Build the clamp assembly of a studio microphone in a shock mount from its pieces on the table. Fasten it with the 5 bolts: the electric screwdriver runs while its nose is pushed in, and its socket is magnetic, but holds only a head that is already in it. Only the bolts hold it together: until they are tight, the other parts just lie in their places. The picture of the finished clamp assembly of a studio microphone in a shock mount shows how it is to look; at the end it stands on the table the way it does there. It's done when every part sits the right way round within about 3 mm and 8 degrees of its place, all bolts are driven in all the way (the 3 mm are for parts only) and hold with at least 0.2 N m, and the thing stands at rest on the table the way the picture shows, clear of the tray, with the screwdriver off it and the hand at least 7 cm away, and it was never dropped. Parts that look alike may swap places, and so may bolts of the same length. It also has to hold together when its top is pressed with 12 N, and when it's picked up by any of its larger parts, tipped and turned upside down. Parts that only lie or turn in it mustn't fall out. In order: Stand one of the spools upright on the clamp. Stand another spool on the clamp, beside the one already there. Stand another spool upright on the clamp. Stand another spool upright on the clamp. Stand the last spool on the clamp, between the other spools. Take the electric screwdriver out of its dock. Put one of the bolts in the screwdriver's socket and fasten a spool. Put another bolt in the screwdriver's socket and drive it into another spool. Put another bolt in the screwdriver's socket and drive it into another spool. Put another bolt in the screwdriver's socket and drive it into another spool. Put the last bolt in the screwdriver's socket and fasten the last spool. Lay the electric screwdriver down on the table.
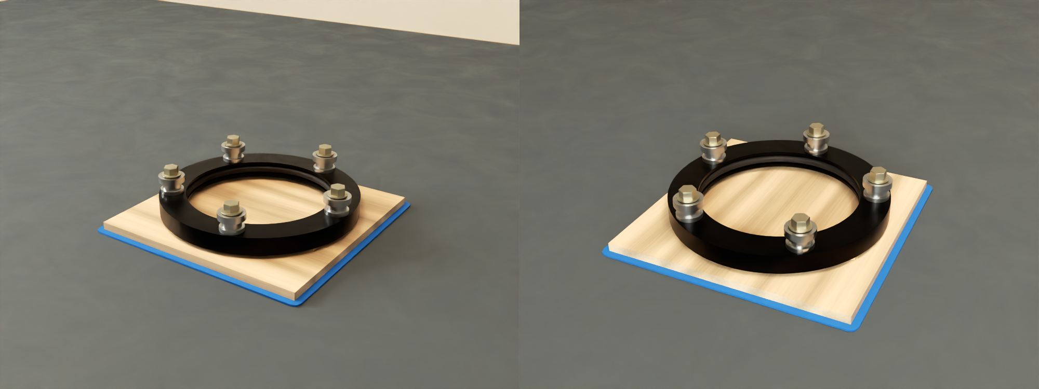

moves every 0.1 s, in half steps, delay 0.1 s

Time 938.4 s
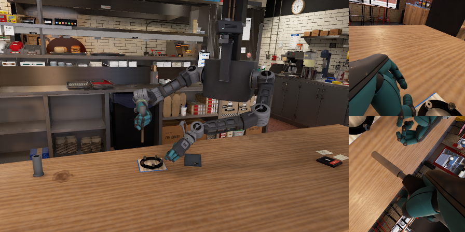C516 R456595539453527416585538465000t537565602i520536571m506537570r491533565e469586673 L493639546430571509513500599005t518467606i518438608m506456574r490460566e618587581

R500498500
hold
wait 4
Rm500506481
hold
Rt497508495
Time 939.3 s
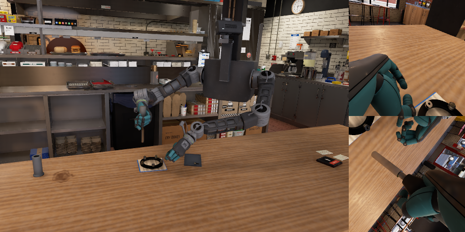C516 R456595539453527416585538465000t537565602i520536571m505537570r491533565e469586673 L493639546430571509513500599005t518467606i518438608m506456574r490460566e618587581

hold
hold
hold
hold
Rm501506481
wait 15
Rm502506481
Ri501510484
hold
hold
Rt496508495
hold
hold
Rm501506481
hold
hold
hold
hold
hold
hold
Rt497508495
hold
hold
hold
hold
Ri502509484m500506481
hold
hold
Rr499509481
Rt498508495
hold
Rm501506481
hold
hold
hold
hold
hold
hold
hold
Rm502506481r500509481
Li500501500
Rt497508496 L505502502499500498500
L514504506499498494500
L531508514498498487500
Ri502509483 L546514522496498482500
L562520528496496478500
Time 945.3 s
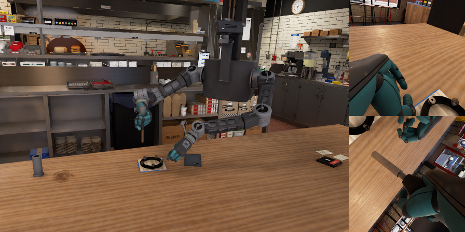C516 R456595539453527416585538465000t537565602i520536571m506537570r491533565e469586673 L498641548434575507511500599004t518467606i518439608m506456574r490460566e622588579

L571522532496494473500e538494486
Rm501506481 L576522532494494470500
Rt496509494 L576518532494494470500
L575518535494494470500
L574522538494494470500e523494493
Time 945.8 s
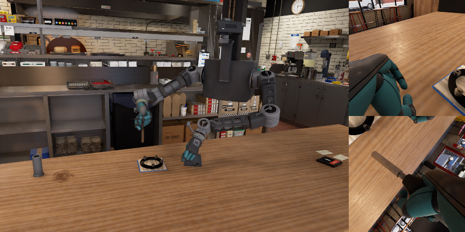C516 R456595539453527416585538465000t537565602i520536571m506537570r491533565e469586673 L517646556453588501507503600004t518467606i518439608m506456574r490460566e631587577

L570524535495496471500
Ri501509483 L562520532497496475500
L550516525498496479500
L532510516497496486500
L515504508498498492500
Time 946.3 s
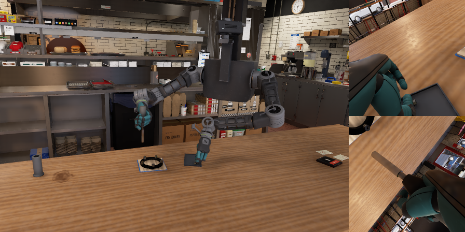C516 R456595539453527416585538465000t537565602i520536571m506537570r491533565e469586673 L536652564475597495504506600004t518467606i518439608m506456574r490460566e636587576

Rt497508495m500506481
L500500500
hold
hold
hold
hold
Rm501506481
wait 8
L496502502500498500500
Ri502509484m502506481 L494504501500496500500
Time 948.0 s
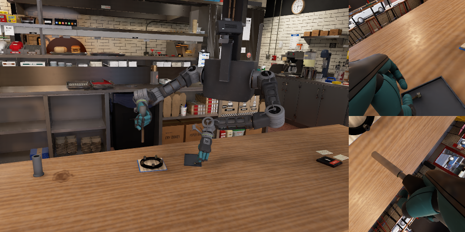C516 R456595539453527416585538465000t537565602i520536571m505537570r491533565e469586673 L538653565479598494503507600004t518467606i518439608m506456574r490460566e636587576

L492504502500496500500e487498500
L492506502500496500500
L494506501500496500500
L495508503500496500500
L496508502
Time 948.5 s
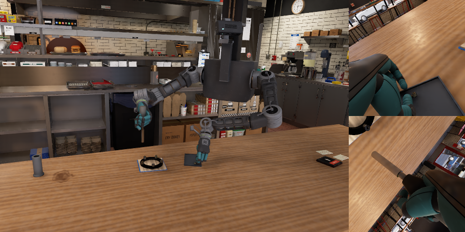C516 R456595539453527416585538465000t537565602i520536571m506537570r491533565e468586673 L536654566479598493499507600004t518467606i518439608m506456574r490460566e633588577

L498510501
Rm501506481 L499510498
L499510498
L500508500
L500506500
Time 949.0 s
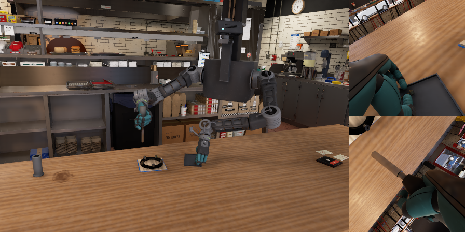C516 R456595539453527416585538465000t537565602i520536571m506537570r491533565e468586673 L536657566479598493498507600004t518467606i518439608m506456574r490460566e632589578

L500504500
L500504500
L500506500
L500500500
hold
hold
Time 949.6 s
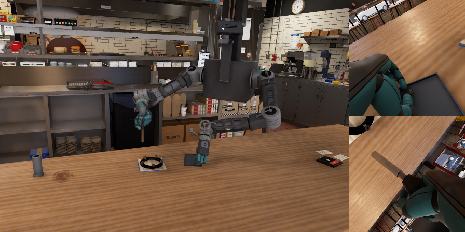C516 R456595539453527416585538465000t537565602i520536571m506537570r491533565e468586673 L536657566479598493498507600004t518467606i518439608m506456574r490460566e632589578

L500500500
Rm500506481r499509481
hold
Lt500498501i500502500
Lt500499500i500502499
L500502500t500496499i501504498m500500498r500500498
L500504500t500494497i501506497m500500497r500500497
Rm501506481 Lt500495498m500500497r500500497
Li500503499m500500497r500500497
